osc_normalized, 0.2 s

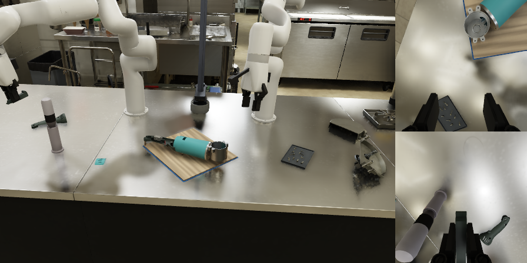R 476 -673 246, -6 11 -99, -40 -91 -8, 12. L 431 203 234, 23 -7 -97, -86 -49 -17, 56. Camera 1468 48 674, -88 -3 -48, -5 100 3

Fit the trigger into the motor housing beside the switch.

[0.024, 0.171, 0.171, 0.044, 0.054, -0.173, 1.00, 0.045, -0.176, -0.038, 0.030, -0.101, -0.185, -0.26]
